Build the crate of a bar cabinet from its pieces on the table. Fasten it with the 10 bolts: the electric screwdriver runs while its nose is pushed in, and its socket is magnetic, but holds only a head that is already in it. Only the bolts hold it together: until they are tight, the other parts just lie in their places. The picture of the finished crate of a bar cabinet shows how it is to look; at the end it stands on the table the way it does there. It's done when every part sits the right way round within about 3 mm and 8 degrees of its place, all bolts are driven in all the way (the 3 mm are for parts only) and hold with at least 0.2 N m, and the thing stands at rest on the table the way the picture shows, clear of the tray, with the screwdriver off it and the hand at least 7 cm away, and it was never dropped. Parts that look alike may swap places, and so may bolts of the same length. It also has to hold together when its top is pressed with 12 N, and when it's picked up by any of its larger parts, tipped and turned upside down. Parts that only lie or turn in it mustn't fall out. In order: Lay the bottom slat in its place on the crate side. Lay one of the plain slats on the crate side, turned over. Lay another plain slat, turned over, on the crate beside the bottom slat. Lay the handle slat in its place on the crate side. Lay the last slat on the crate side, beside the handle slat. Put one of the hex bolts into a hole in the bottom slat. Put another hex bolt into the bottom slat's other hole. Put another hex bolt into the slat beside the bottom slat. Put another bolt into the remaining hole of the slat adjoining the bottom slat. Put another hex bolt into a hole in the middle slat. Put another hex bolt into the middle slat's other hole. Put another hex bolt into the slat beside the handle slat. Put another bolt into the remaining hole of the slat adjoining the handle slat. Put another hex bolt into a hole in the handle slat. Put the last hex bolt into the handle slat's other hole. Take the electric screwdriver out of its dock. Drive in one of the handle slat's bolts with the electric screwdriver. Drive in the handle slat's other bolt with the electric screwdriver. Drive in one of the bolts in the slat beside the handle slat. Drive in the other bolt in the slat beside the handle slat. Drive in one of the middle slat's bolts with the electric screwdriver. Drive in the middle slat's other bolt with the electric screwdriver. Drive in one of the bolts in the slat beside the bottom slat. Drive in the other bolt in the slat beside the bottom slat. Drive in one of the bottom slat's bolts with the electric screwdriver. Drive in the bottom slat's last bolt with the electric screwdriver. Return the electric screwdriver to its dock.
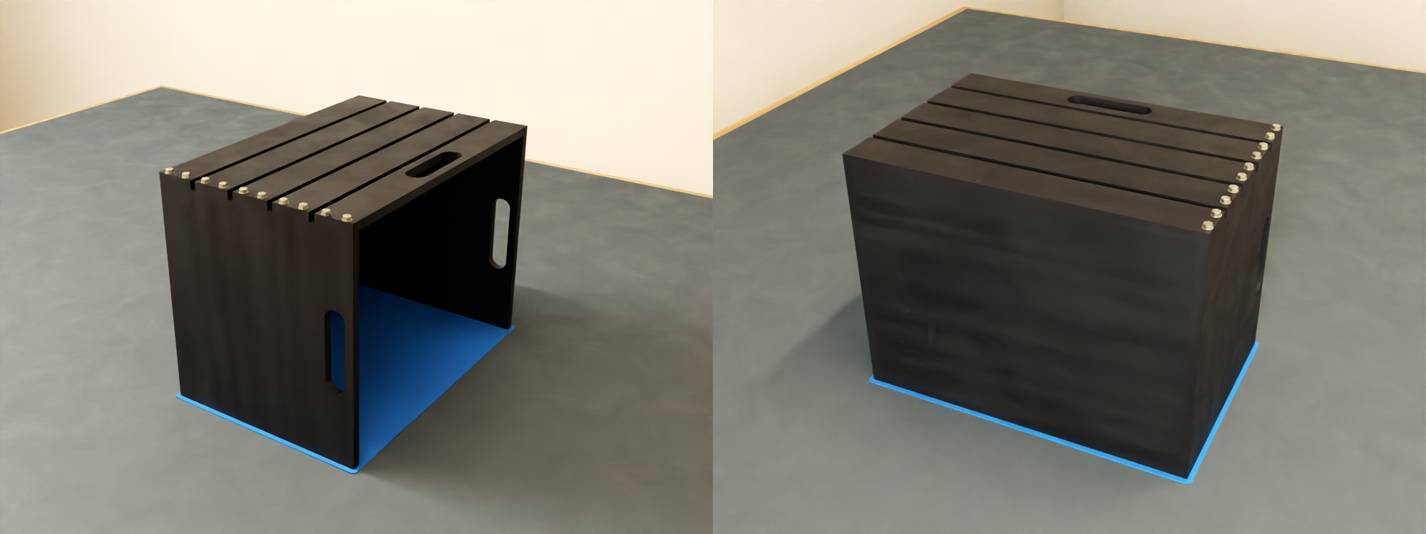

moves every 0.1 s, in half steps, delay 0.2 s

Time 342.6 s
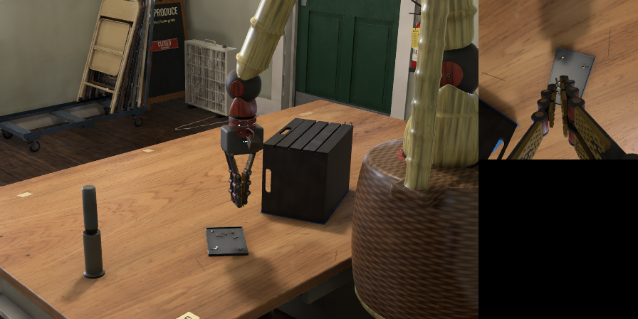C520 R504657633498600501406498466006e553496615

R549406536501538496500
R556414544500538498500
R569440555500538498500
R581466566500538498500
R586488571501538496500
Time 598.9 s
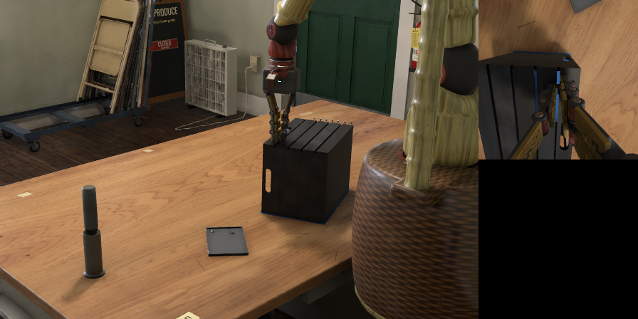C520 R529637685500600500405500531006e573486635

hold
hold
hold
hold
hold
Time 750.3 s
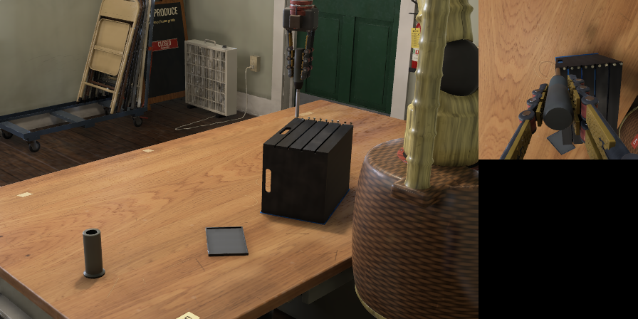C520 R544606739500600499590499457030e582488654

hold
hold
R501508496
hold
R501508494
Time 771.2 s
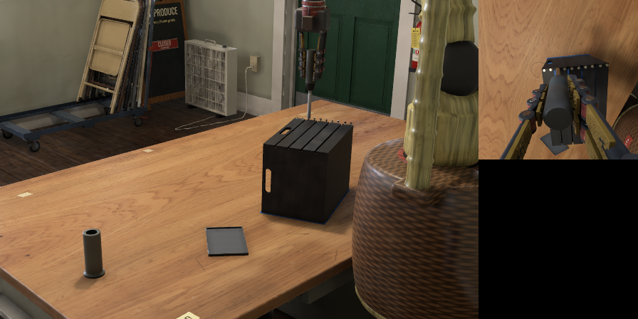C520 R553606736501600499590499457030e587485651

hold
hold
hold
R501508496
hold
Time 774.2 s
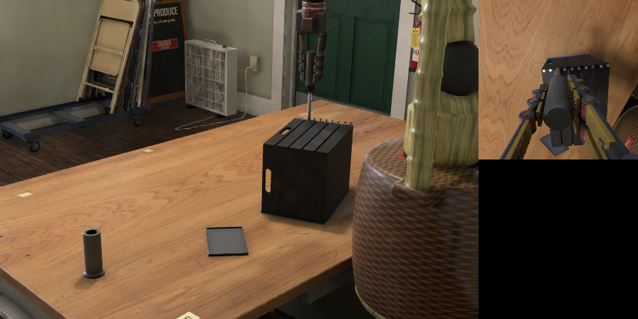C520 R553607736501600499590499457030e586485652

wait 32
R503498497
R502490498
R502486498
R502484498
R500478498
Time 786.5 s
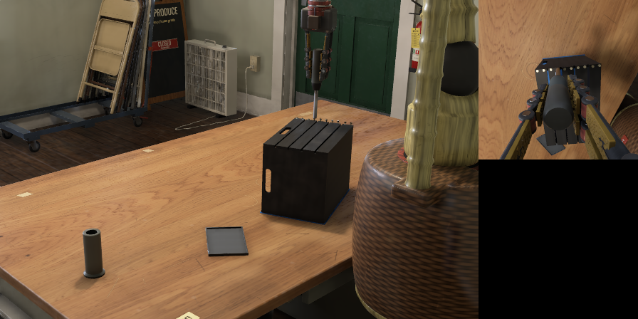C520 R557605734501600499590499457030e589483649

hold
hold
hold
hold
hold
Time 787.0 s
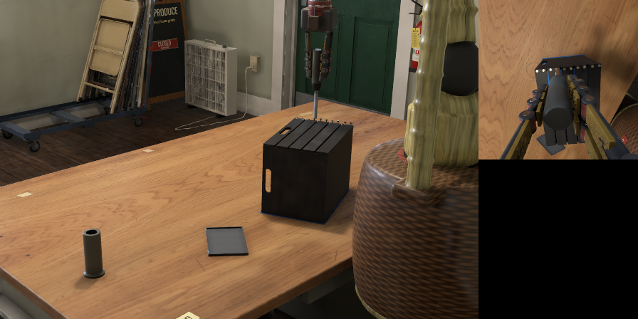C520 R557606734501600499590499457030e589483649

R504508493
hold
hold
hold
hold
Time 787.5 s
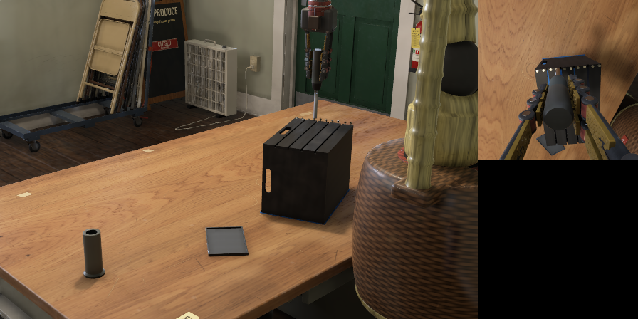C520 R557606734501600499590499457030e589483649

hold
hold
hold
hold
hold
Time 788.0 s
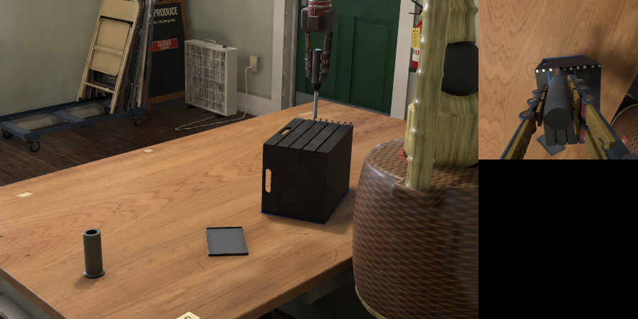C520 R557606734501600499590499457030e589483649

hold
hold
R501506494
R501508494
hold
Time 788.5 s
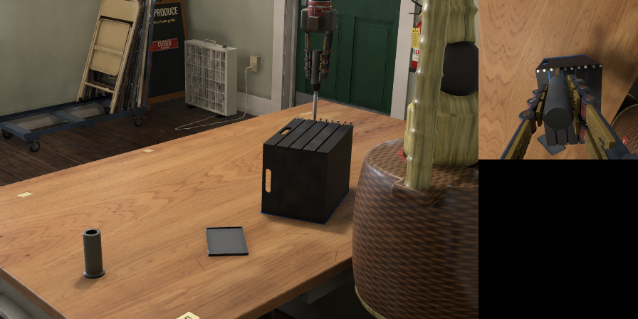C520 R556606734500600499590499457030e589483649

hold
hold
hold
R503508495
hold
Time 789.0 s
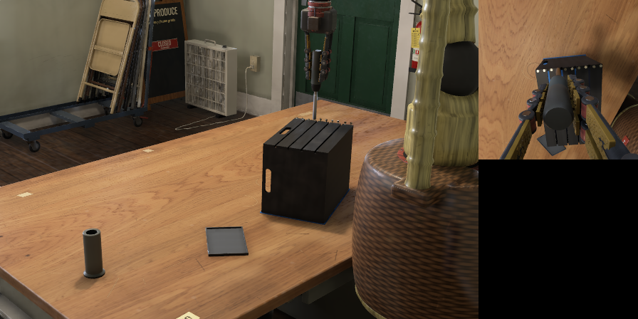C520 R556606734501600499590499457030e589483649

hold
hold
R501508496
hold
hold
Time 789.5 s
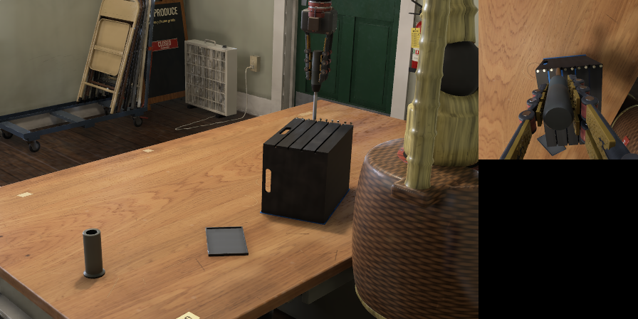C520 R557607734500600499590500457030e589483649

hold
R501508494
hold
hold
hold
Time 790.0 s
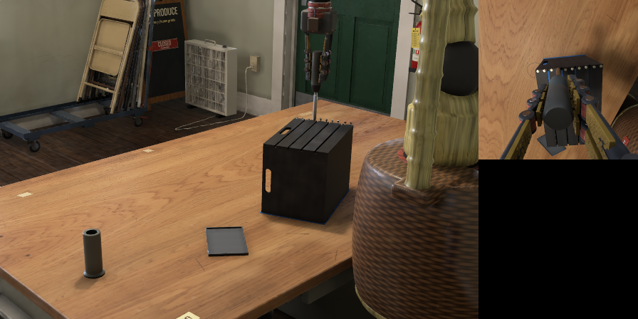C520 R556607734501600499590499457030e588484650

hold
hold
hold
hold
hold
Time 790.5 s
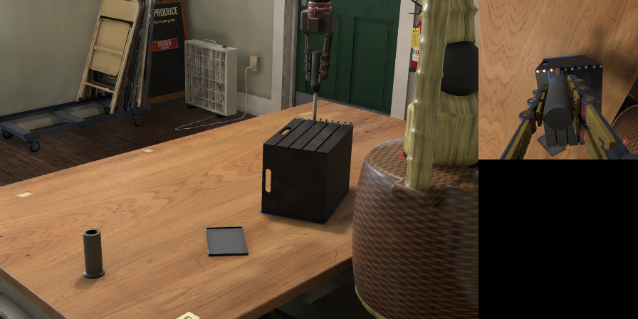C520 R556607734501600499590499457030e588484650

R503508495
hold
hold
hold
hold
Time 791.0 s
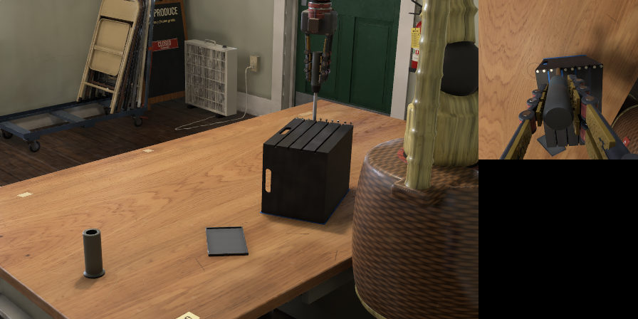C520 R557607734500600499590500457030e589484650

hold
hold
hold
hold
hold
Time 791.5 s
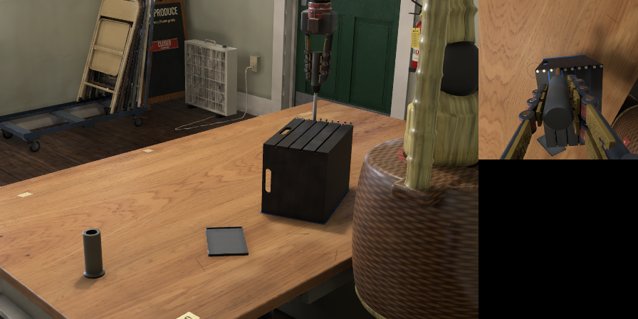C520 R557607734500600500590500457030e589484650

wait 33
R500500498
R500494500
R500488500
R500486498
R501480496
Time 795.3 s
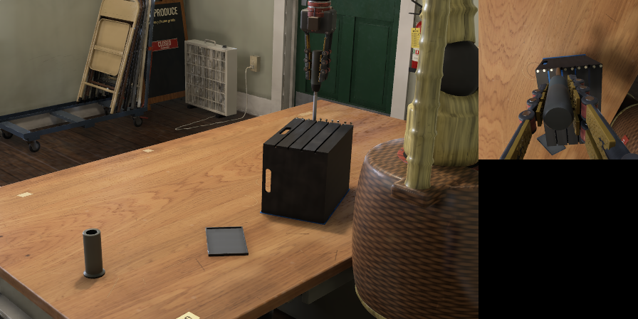C520 R556606734501600498590499457030e588484650

R501472496
R508476492
R519488488
R524494487
R521496490
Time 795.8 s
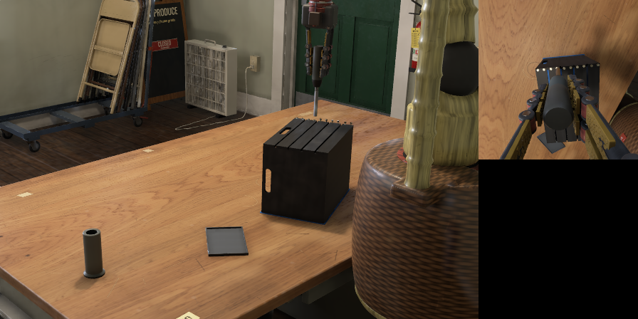C520 R558603733501600499590499457030e589482648

R514500491
R506500493
R499498494
hold
hold
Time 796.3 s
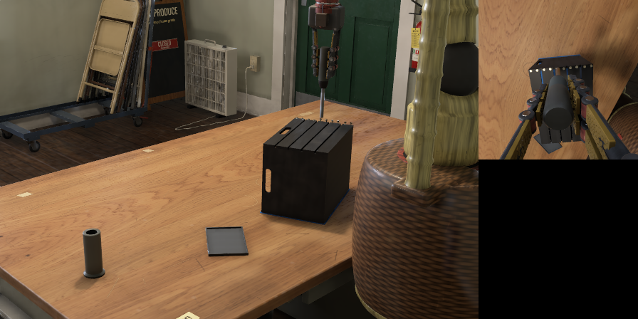C520 R561603732500600499590499457030e591481646

hold
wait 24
R500496500
hold
R500498500
R500500498
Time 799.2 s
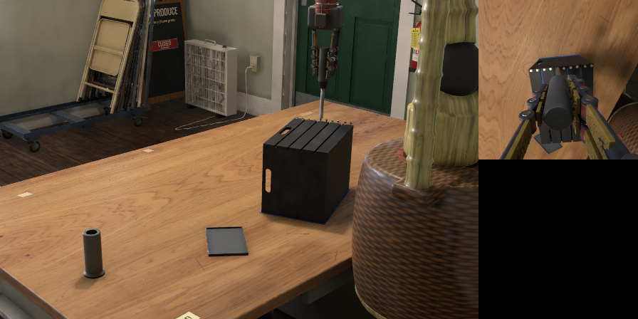C520 R561604732501600499590499457030e591481647

R499500496
R499500494
R499500494
R501502496
R501502496
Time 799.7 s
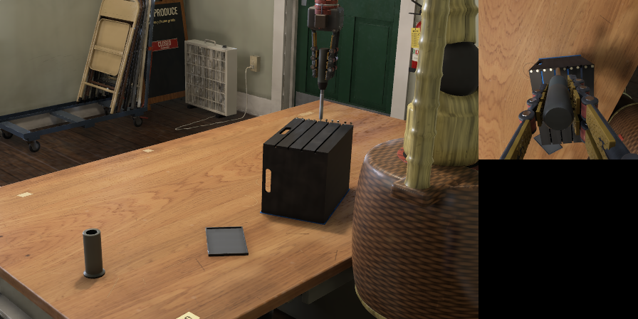C520 R561604732501600499590499457030e591481647

hold
hold
hold
hold
hold
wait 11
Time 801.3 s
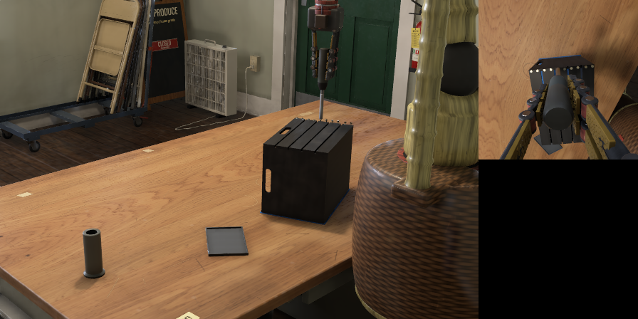C520 R561605732501600499590499457030e591482647

hold
hold
hold
hold
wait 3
R501502496
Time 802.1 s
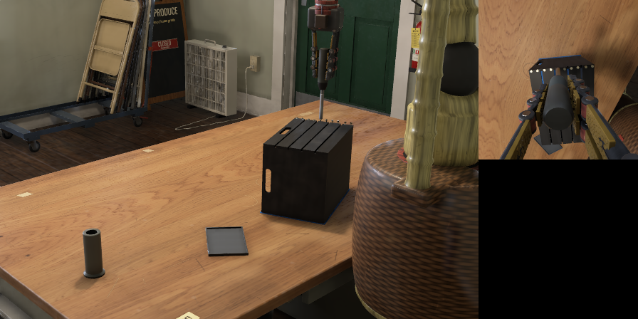C520 R561605732501600499590499457030e591482647

R501504496
R501506496
R501506496
R501506496
hold
R501506496
R501506494
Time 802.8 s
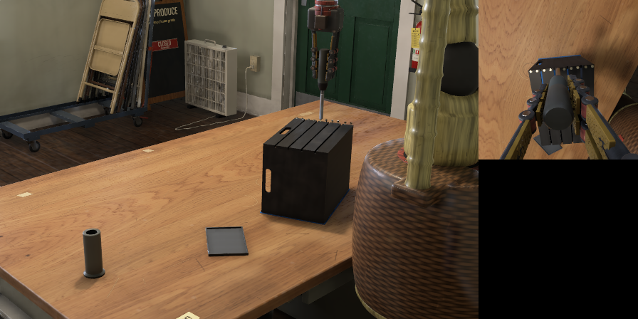C520 R561605732501600499590499457030e591482647

R501504494
R501506494
hold
hold
R501506496
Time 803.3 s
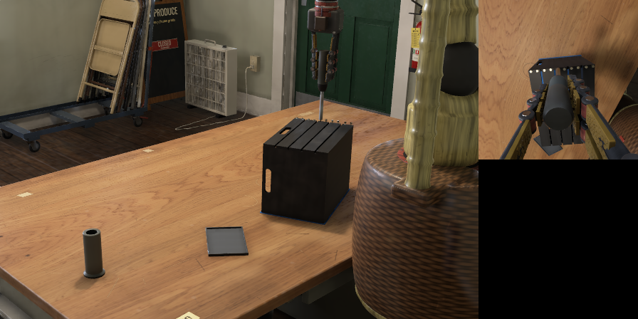C520 R561606732500600500590499457030e591482647

hold
hold
R503506497
hold
R501508494
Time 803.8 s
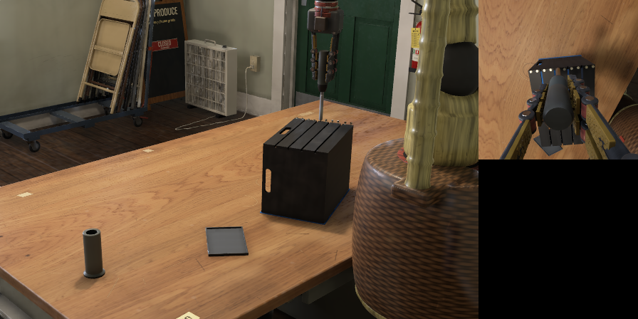C520 R561606732501600499590499457030e591482647

hold
R501506496
hold
hold
hold
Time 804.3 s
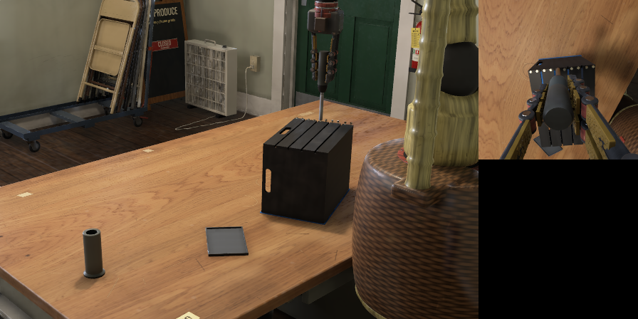C520 R561606732501600499590499457030e591482648

R501508494
hold
hold
hold
hold
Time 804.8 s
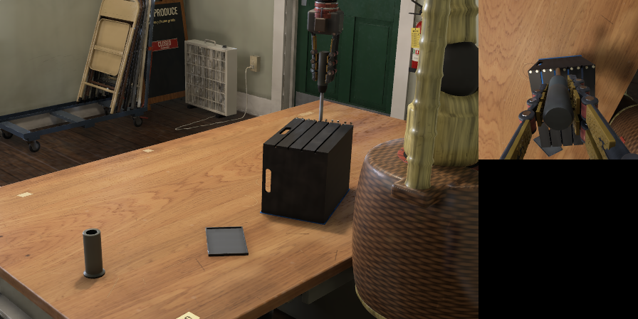C520 R561607732501600500590499457030e591482648

R503506497
hold
hold
R501508494
hold
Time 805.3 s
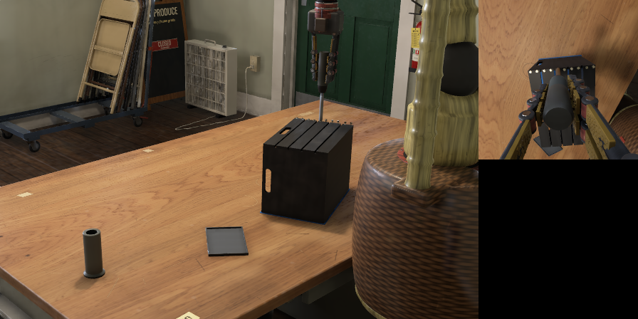C520 R561607732500600499590499457030e591482648

hold
hold
hold
hold
hold
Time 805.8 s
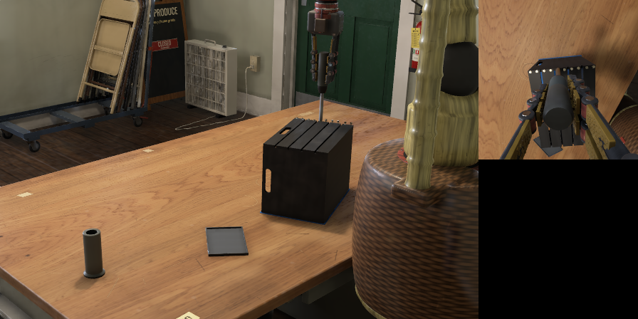C520 R561607732500600500590499457030e591482648

hold
R501508496
hold
hold
hold
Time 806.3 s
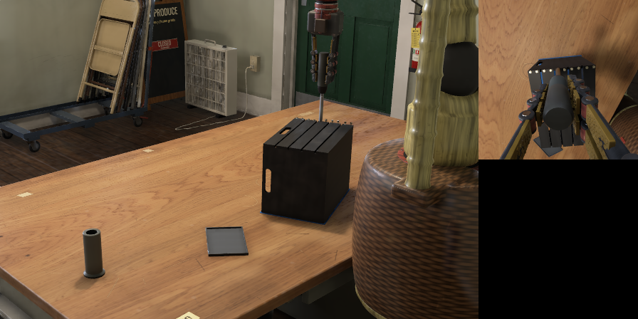C520 R561607732501600500590499457030e591482648

hold
hold
hold
hold
hold
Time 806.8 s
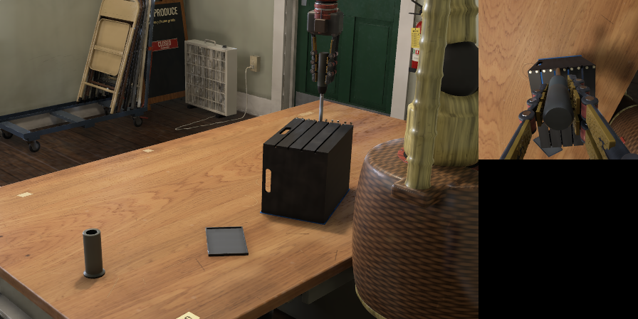C520 R561607732501600499590499457030e591483648

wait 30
R503504495
R503496497
R503490497
R503486497
R503484497
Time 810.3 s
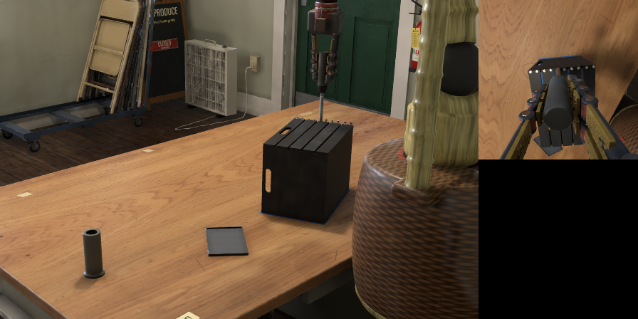C520 R561606732500600499590499457030e591482648

R503478497
R503474497
R508480494
R514486493
R516492491
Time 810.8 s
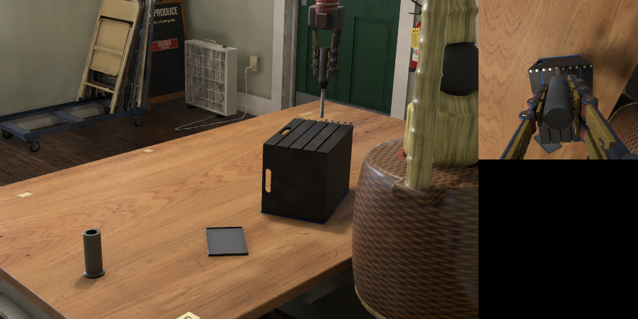C520 R562603732501600499590499457030e591481646

R517496489
R510500490
R503500495
hold
hold
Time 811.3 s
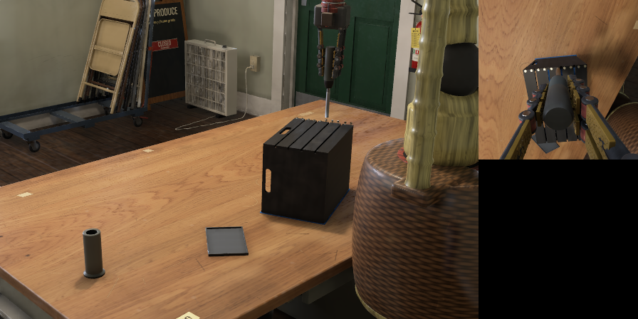C520 R565603730500600499590499457030e593480645

hold
hold
hold
hold
hold
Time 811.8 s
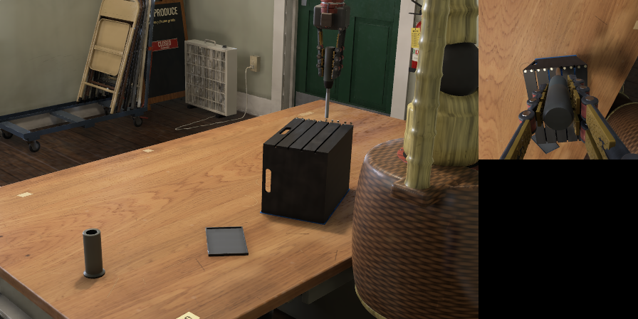C520 R565603731501600499590499457030e593480645

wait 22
R499496496
R499500496
R499502496
R500502498
R500500498
R501500496
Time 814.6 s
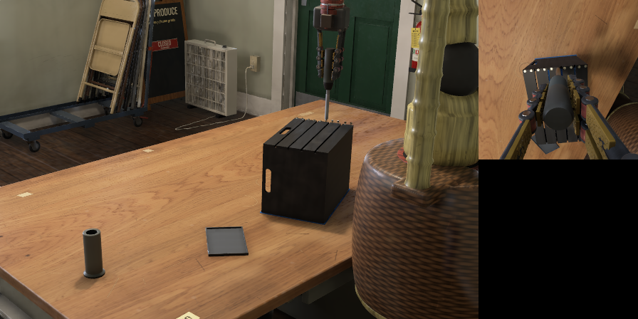C520 R565604731501600499590499457030e593480645

R501502494
hold
R501504496
hold
R501502496
